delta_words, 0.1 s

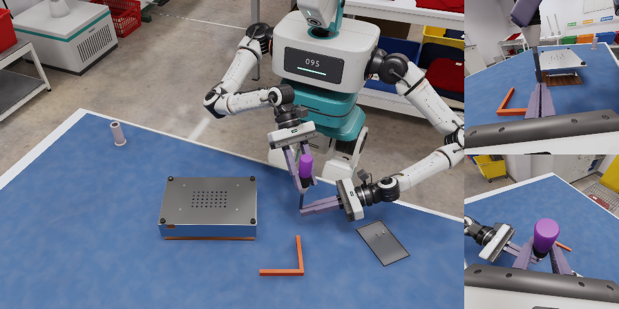R 168 861 754, 24 71 -67, -94 0 -34, 36. L 175 1004 767, -96 26 -8, -8 0 100, 2. Base. Camera 1111, -3 70 72, 100 5 0

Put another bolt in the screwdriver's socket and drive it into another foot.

R down 4 away 1 tipaway 0 close 35 L up 2 tipaway 0 close 2 B500500500
